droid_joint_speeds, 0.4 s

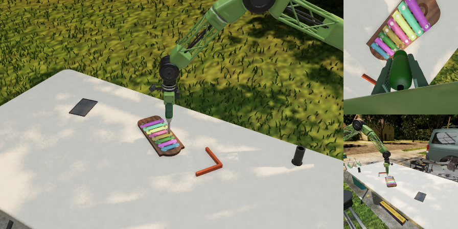R joints -8 61 80 0 40 0, 1004 135 141, -1 0 -100, 13 -99 0, 35. Torso joints 791. Base. Camera 812 1473 1123, 11 -80 -59, -99 -14 1

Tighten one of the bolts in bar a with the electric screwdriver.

[0.00, -0.01, 0.00, 0.00, 0.00, 0.00, 0.80, 0.001, 0.000, 0.000, 0.000]
